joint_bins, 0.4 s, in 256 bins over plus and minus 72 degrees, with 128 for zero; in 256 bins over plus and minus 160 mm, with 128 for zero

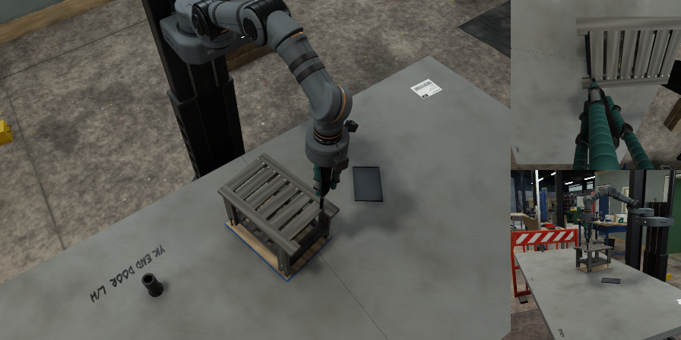R joints 5 -7 59 61 -20 70 20, 698 5 325, 0 0 -100, -61 -79 0, 37. Torso joints 970. Base. Camera 1176 -417 1242, -54 26 -80, 53 84 -8

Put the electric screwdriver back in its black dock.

129 128 123 130 127 132 127 40 128 128 128 128
